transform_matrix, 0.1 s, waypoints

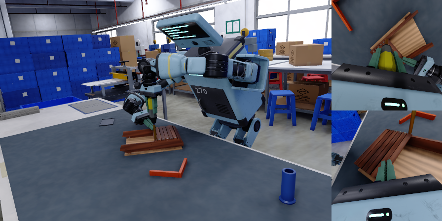R 458 -83 72, -15 86 -49, 98 18 0, 4. L 537 51 212, 0 0 -100, 9 -100 0, 33. Base. Camera 1129 1002 513, -56 -79 -27, -80 59 -8
right matrix: -0.091 0.984 -0.155 0.458 0.486 0.179 0.855 -0.083 0.869 0.002 -0.495 0.072; gripper: 0.004
left matrix: 0.996 0.094 0.003 0.537 0.094 -0.996 0.001 0.051 0.003 -0.001 -1.000 0.212; gripper: 0.033
base: 0.000 0.000 0.000

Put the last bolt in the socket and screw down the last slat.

right matrix: -0.091 0.983 -0.158 0.459 0.495 0.182 0.850 -0.084 0.864 -0.001 -0.503 0.069; gripper: 0.007
left matrix: 0.996 0.093 0.002 0.537 0.093 -0.996 0.002 0.051 0.002 -0.002 -1.000 0.208; gripper: 0.001
base: 0.000 -0.001 0.000
